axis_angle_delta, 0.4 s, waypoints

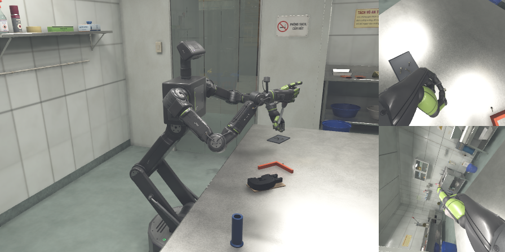R 601 11 453, 21 94 26, 96 -15 -23, 0, tips 65 95 80, 22 54 83, 5 52 82, -12 49 80, -30 55 81. L 532 277 112, 7 -72 -69, -53 -61 58, 0, tips 18 -41 106, 19 -54 107, 7 -45 62, -10 -43 56, -22 -41 51. Base. Camera 695 -1679 749, -35 89 -30, 93 36 -2

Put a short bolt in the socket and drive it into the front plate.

right position: 0.0 0.0 0.1; rotation: -0.89 0.45 -0.05 0.2; thumb: -0.1 0.0 0.0; index: 0.0 0.0 0.0; middle: 0.0 0.0 -0.1; ring: 0.0 0.0 -0.1; little: 0.0 0.1 0.1
left position: 0.0 -6.0 2.3; rotation: -0.76 -0.29 -0.59 18.3; thumb: 0.2 -1.2 -0.6; index: 0.3 1.3 -0.9; middle: 0.0 0.1 0.1; ring: 0.0 0.0 0.1; little: 0.1 0.0 0.1
base: 0.0 0.0 0.0
